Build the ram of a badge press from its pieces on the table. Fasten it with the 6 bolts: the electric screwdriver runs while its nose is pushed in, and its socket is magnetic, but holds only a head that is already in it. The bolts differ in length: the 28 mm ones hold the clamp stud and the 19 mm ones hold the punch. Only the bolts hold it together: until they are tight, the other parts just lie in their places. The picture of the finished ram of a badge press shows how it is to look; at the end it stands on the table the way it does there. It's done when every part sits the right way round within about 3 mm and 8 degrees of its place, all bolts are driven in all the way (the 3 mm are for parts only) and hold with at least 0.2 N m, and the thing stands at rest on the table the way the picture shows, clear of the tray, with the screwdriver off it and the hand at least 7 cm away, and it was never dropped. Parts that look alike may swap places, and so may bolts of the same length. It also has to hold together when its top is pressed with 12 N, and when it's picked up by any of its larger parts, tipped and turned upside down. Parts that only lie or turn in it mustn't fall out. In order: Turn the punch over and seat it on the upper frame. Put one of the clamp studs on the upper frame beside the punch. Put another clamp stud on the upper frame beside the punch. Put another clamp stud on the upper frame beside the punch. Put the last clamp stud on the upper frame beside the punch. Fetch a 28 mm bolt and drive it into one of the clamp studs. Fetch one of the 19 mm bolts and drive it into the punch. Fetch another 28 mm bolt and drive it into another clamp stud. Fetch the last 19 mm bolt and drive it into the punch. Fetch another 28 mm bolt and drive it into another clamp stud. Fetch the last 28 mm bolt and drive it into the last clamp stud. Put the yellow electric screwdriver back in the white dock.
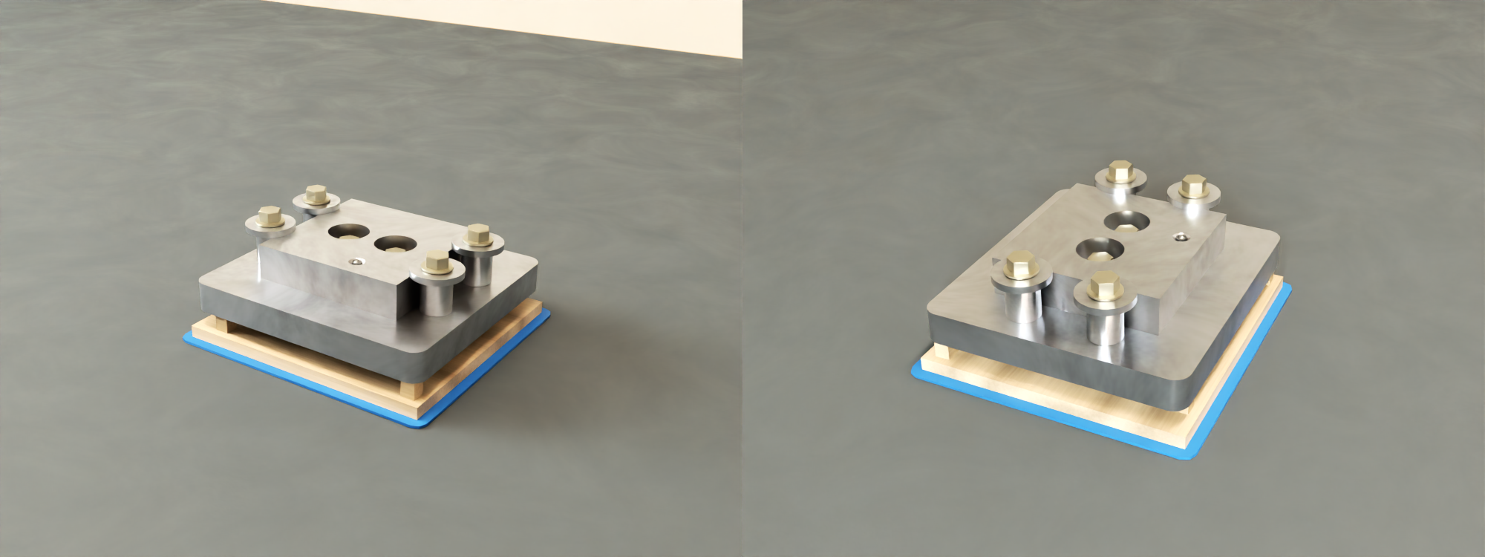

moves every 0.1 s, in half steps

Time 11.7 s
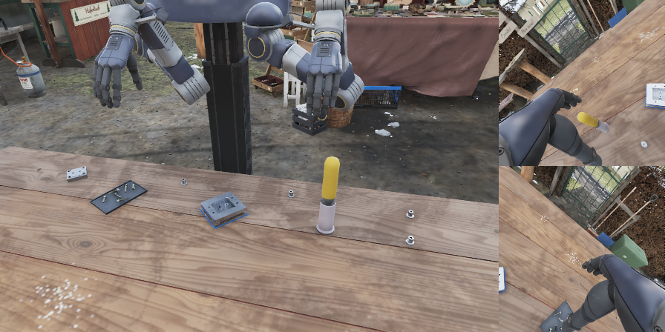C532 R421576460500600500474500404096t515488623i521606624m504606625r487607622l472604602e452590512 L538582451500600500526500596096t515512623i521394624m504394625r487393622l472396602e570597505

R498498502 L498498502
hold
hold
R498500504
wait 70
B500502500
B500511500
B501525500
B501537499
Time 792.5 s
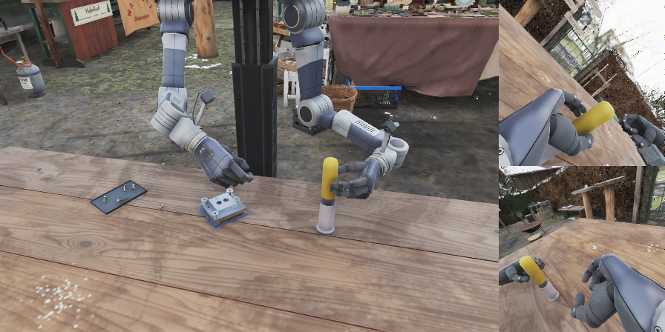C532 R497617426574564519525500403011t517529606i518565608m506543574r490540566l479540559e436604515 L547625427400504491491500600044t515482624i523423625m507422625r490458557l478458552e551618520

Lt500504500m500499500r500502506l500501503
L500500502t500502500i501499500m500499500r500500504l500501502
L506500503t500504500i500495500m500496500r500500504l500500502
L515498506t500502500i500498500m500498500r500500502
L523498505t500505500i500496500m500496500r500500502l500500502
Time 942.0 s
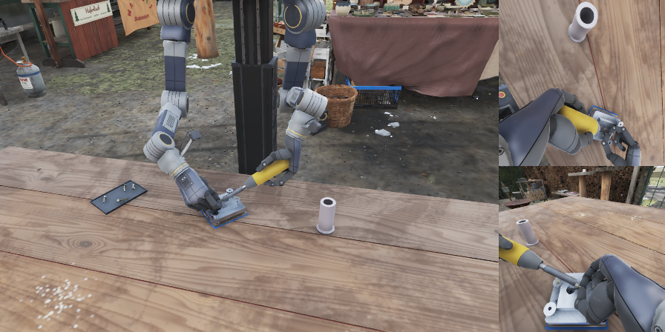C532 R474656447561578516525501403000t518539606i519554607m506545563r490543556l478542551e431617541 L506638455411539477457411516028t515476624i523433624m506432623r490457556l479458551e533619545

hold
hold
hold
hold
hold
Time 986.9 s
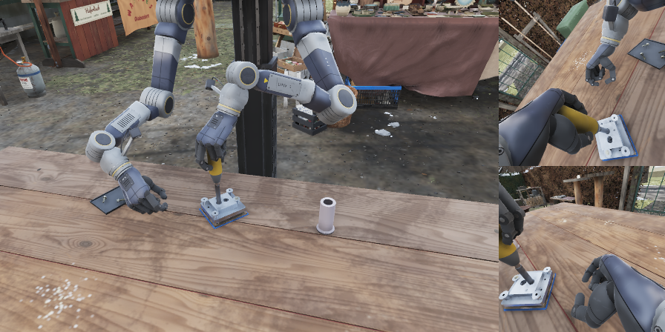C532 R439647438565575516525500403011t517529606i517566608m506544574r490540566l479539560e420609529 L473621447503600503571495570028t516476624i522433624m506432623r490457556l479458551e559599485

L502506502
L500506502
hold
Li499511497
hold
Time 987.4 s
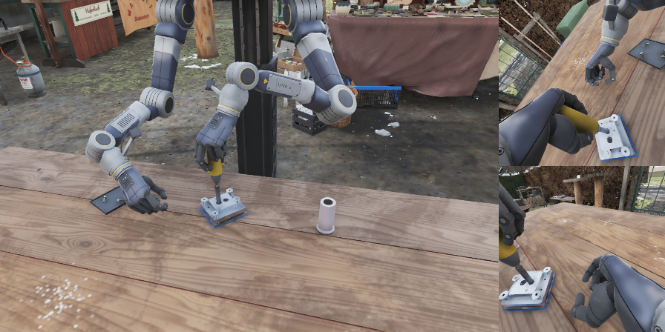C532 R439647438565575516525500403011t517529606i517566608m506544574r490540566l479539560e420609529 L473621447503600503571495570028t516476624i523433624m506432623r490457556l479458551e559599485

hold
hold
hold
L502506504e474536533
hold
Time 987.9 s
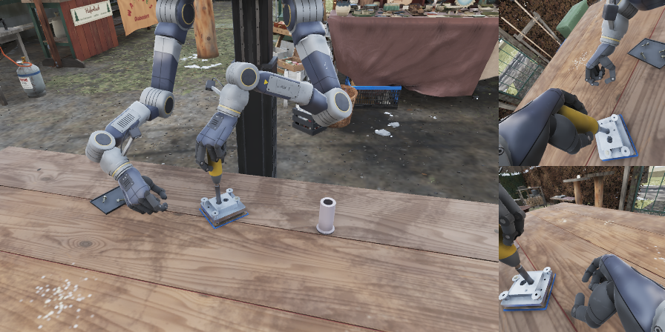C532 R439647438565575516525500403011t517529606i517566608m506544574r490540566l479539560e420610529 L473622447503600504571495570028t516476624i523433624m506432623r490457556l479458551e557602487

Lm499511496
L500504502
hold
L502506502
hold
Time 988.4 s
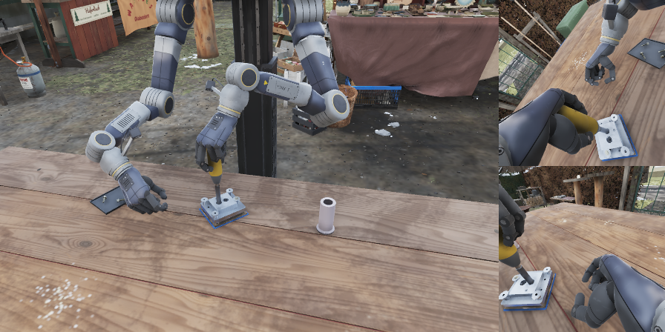C532 R439647438565575516525500403011t517529606i517566608m506544574r490540566l479539560e420610529 L473622447503600503571495570028t516476624i523433624m506432623r490457556l479458551e556604489

hold
hold
L500506502
Lt501475492
hold
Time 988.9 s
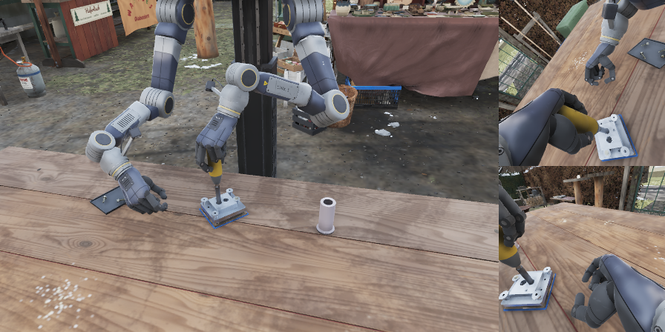C532 R439647438565575516525500403011t517529606i517566608m506544574r490540566l479539560e420610529 L473622447503600503571495570028t516476624i523433624m506432623r490457556l479458551e556604489

hold
L502506502
hold
hold
hold
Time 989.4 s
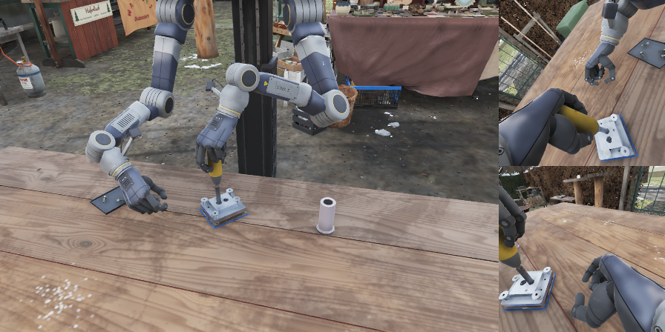C532 R439647438565575516525500403011t517529606i517566608m506544574r490540566l479539560e420610529 L473622447503600503571495570028t515476624i523433624m506432623r490457556l479458551e556604489

hold
L500506502
hold
hold
L502506504
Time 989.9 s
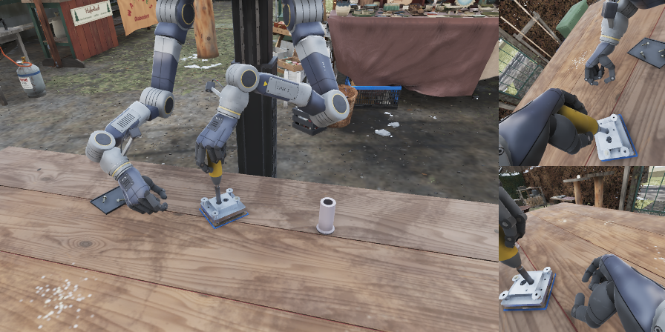C532 R439647438565575516525500403011t517529606i517566608m506544574r490540566l479539560e420610529 L473622447503600503571495570028t515476624i523433624m506432623r490457556l479458551e555604489

hold
hold
hold
L502506502
hold
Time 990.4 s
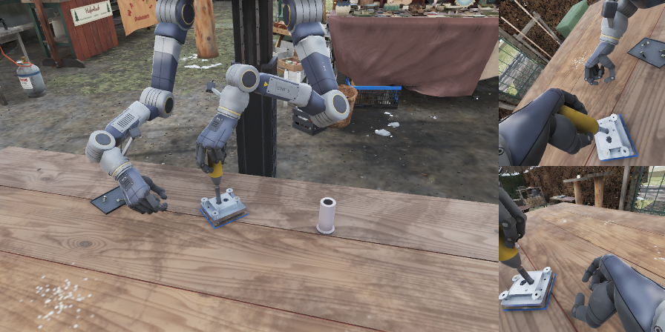C532 R439647438565575516525500403011t517529606i517566608m506544574r490540566l479539560e420610529 L473623447503600503571495570028t515476624i523433624m506432623r490457556l479458551e556604489

L500506502
L500506502
hold
L502506502
Lt495475492i499513496m501509496
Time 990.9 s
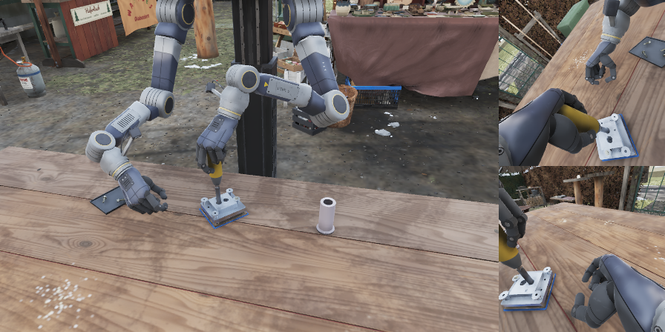C532 R439647438565575516525500403011t517529606i517566608m506544574r490540566l479539560e420610529 L473623447503600503571496571028t520476624i522432624m505434623r490457556l479458551e556604489

L499508506t491475492
Lt494475492
Lt496475492i499512496
Lt499475492
Li499511497
hold
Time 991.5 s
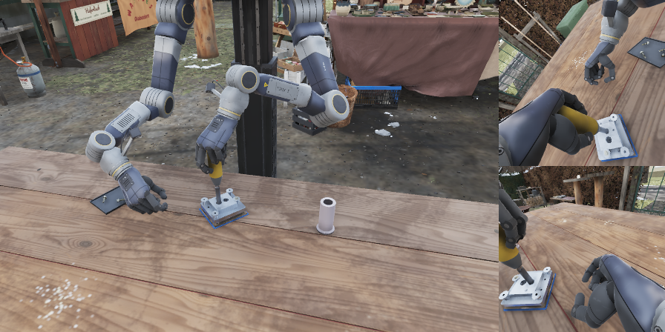C532 R439647438565575516525500403011t517529606i517566608m506544574r490540566l479539560e420610529 L473623447503600503571496570028t515476624i522433624m506433622r490457556l479458551e556604490

R500496502
R500490502i500499500
R496486504502506500500
R491484509504516500500t500501500
R485486514506528501500i500498499
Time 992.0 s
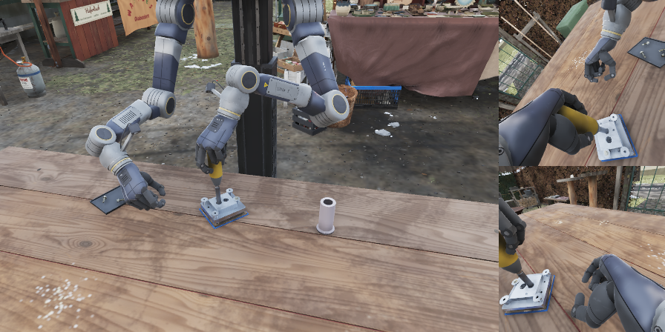C532 R438645439566574514519501402011t517529606i518565608m506544574r490540566l479539560e420611531 L473623447503600503571495570028t515476624i522433624m506433623r490457556l479458551e556604490

R482488516508540503500t501504499i501496498m500500498r500500498l500500498 Lt500475492
R478492521511548505500t501505498i501495498m500500497r500500497
R474496523513552505500t501506498i501495498m500500497r500500497l501500497
R475498525513554505500i500497499m500500497r500500497
R475500525513554505500t500503499i500497499m500500497r500500497l501501497
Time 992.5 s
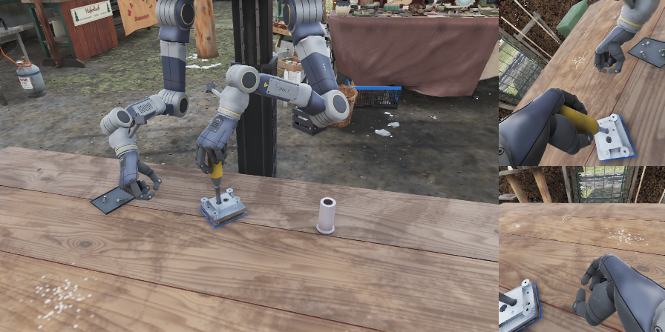C532 R431643444563577490470512405001t518536604i519559605m507544570r490540562l479539556e428618546 L473623447503600503571496570028t515476624i522433624m506433623r490457556l479458551e556604490

R477502525513554505500t500502500m500500497r500500497
R477502525513554505500t500502500i501497500m500500497r500500497l500500498
R476502523513554505500t499496503i499503503m500500506r500500505l500499504
R478504523513554505500t499496502
R480504520513554505500r499501504
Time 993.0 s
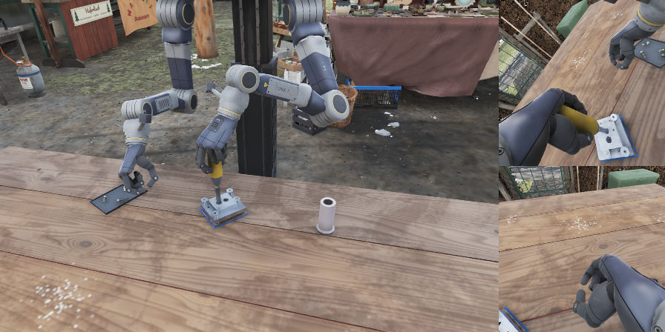C532 R424644449551581471431519431002t518534606i518560608m507543573r490540564l479539558e435620556 L473623447503600503571496570028t515476624i522433624m506433623r490457556l479458551e556604490

R480504520513554505500r500500502
R480504518513554505500r500500501l500500501
R478508519513556505500
R478508519513556505500
R478506519513554505500
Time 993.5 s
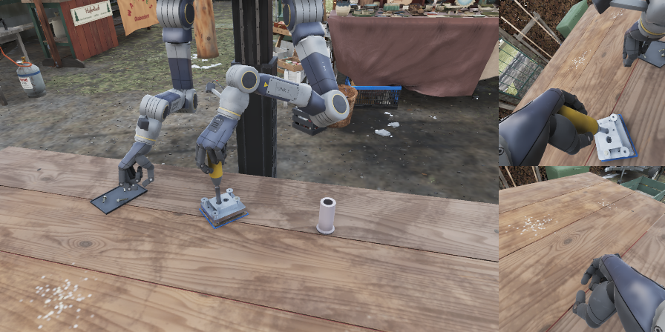C532 R417646455527587460404521481004t517533606i518561608m507544574r490540566l479539560e436620556 L473623447503600503571496570028t515476624i523433624m506433623r490457556l479458551e556604489

R478506517513554505500
R478510517515554504500
R480510516515554504500
R480508516513554505500
R478510517513556505500
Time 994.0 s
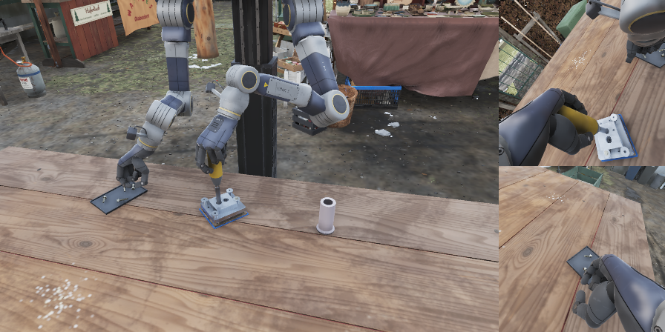C532 R410649459502593463407516533004t517533606i518561608m507544574r490540566l479539560e434618546 L473623447503600503571495570028t515476624i523433624m506433623r490457556l479458551e556604489

R476512519513556505500
R476512519513554505500
R478512517513554505500e490480445
R478514515513554505500
R476518515513554505500
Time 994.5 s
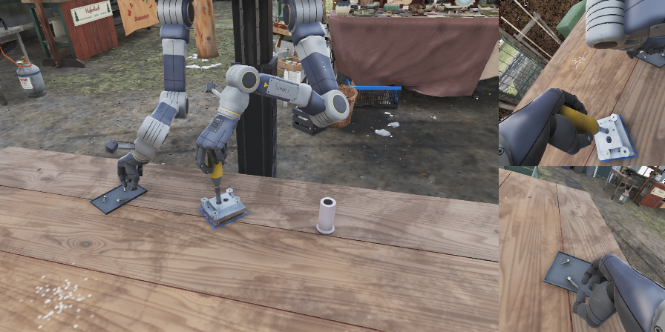C532 R402653464482596478436505577004t517533606i518561608m507544574r490540566l479539560e433614532 L473623447503600503571496570028t515476624i523433624m506433623r490457556l479458551e556604490

R482520514510546503500
R485518512508534501500
R489516507504522502500 Lt501474492
R493512505502512502500
R498506502
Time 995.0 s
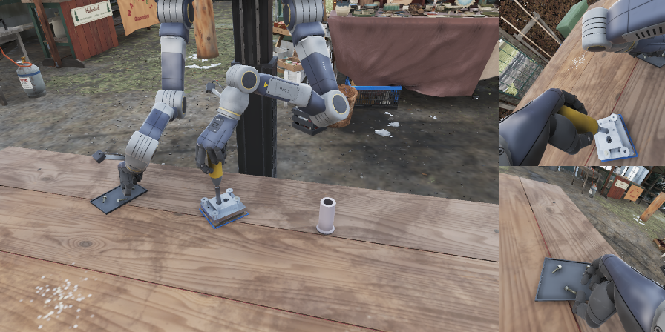C532 R399657466476597489456500590004t517533606i518561608m507544574r490540566l479539560e432610524 L473623447503600503571495570028t515476624i523433624m506433623r490457556l479458551e556604490

R500502502
hold
hold
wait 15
R496502500
R494508497500498500500
